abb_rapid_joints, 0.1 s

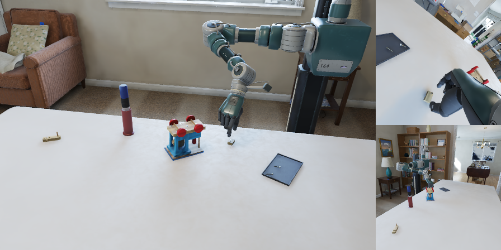R joints 91 100 -108 129 44 -57 66, 400 -390 58, 0 0 -100, 93 -36 0, 24, tips 15 20 125, 15 74 125, 6 43 74, -10 40 66, -21 39 60. Torso joints 599. Base. Camera 1393 -425 662, -85 -12 -51, -15 99 1
MoveAbsJ [91.1,100.0,-108.5,129.2,44.1,-57.2,65.8], vmax, fine, tool0;
g_MoveTo 24.2;
Set_thumb [15.2,19.5,124.6];
Set_index [14.8,74.3,125.5];
Set_middle [6.1,43.2,74.4];
Set_ring [-9.6,39.7,66.1];
Set_little [-21.2,39.2,59.8];
Set_torso [598.8];
Set_base [0.0,0.0,0.0];

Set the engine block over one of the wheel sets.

MoveAbsJ [91.0,100.0,-108.7,129.1,43.8,-57.0,66.0], vmax, fine, tool0;
g_MoveTo 24.5;
Set_index [14.5,74.6,125.5];
Set_middle [6.0,42.9,74.6];
Set_ring [-9.6,39.6,66.1];
Set_little [-21.1,38.9,60.1];
Set_base [0.0,-0.2,0.0];
